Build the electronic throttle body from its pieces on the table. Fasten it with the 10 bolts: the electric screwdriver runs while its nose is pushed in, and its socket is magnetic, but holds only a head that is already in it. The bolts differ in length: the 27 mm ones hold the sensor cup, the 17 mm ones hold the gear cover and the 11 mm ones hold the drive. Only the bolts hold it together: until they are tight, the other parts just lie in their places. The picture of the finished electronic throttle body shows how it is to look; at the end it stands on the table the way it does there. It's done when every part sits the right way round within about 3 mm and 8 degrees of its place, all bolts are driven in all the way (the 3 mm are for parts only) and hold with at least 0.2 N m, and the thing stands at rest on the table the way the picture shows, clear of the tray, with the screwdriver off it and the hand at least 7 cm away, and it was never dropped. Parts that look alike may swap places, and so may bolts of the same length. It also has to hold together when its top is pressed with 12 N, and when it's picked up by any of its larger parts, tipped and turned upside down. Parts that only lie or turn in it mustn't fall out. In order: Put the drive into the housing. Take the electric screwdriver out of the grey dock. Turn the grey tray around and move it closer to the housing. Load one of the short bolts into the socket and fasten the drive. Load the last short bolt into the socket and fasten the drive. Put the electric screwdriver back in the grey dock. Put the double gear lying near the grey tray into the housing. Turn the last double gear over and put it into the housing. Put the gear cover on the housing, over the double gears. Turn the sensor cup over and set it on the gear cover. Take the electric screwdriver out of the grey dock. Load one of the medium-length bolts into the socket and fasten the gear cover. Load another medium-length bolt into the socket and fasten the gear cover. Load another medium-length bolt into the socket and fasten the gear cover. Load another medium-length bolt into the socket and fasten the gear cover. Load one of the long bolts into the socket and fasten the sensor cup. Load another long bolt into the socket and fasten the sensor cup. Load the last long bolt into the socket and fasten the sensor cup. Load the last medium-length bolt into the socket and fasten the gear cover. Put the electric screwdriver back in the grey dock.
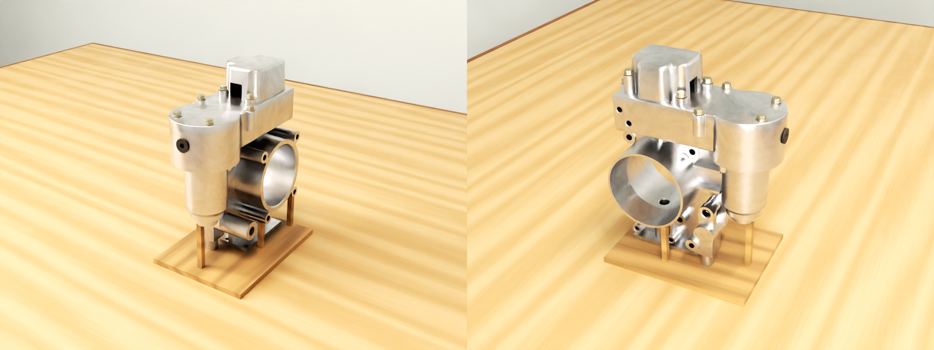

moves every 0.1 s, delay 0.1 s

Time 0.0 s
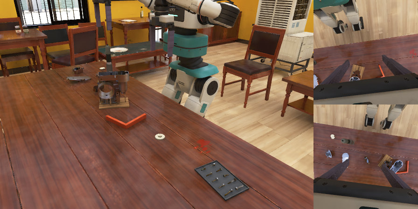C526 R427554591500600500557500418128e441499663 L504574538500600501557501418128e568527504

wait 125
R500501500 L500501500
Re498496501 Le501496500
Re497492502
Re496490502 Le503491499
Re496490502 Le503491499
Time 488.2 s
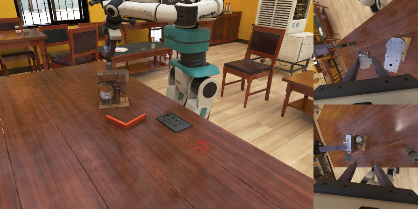C526 R440565597522586454487549586066e448522701 L440577549478584550529554421050e525525485

R496503508527501514500 L494515463470510490500
R496502508524500513500 L494514466473509490500
R497500506519500509500 L496510474479507492500
R498500504512500506500 L498507484486505494500
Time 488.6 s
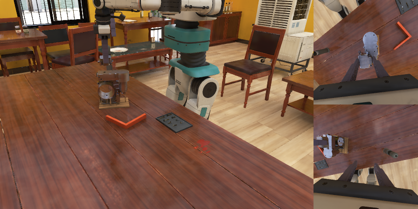C526 R438566600504600491482509598066e441511682 L437583533496599511522511403050e510515497

R499500502506500503500 L499504492493503497500
L499502498497502499500
hold
R500500500500500500500
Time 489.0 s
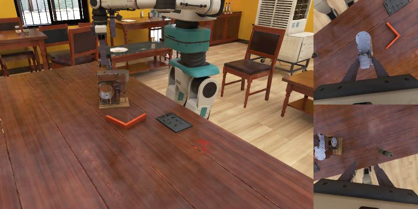C526 R438566601500600500482500598066e439508676 L436584530500600500518500402050e506514502

hold
hold
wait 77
L501502500
L501507499
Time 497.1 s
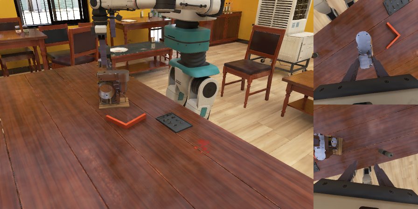C526 R438566601500600500482500598066e439508676 L436584530500600501518501402050e506514502

L501511499
L501512500500501500500
L500511501
L500508500
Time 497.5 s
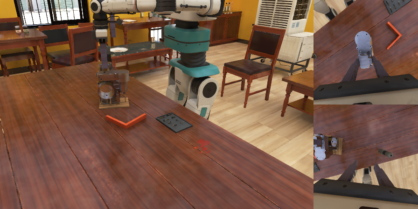C526 R438566601500600500482500598066e439508676 L437589530501600501517500401050e506516502

L500505500
L500503500
L500503501
hold
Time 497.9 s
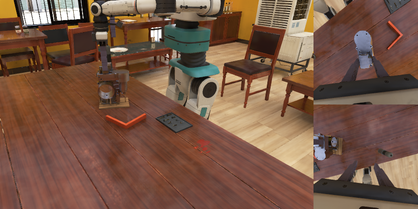C526 R438566601500600500482500598066e439508676 L437591530500600501517501401050e506517502

L501501500
hold
hold
hold
